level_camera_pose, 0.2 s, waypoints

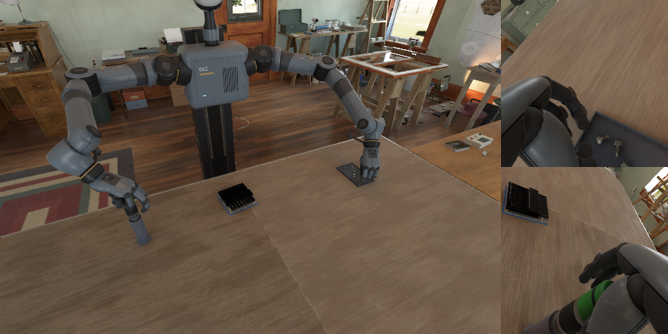R -380 551 539, 0 100 0, 99 0 -11, 69, tips 17 4 124, 27 89 125, 6 89 124, -13 40 67. L 485 698 837, -1 100 0, 12 0 99, 5, tips 17 -31 108, 25 -61 109, 6 -44 75, -13 -40 67. Base. Camera 722, -1 60 80, 100 2 0
R405638385500600500599500489069t500500500i500500500m500500500r500500500 L621674459499600500512500599005t500500500i500500500m500500500r500500500 B500500500

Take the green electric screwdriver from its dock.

R405638385500600500599500489061t500504500i500497500m500495500 L621675459499600500512500599004
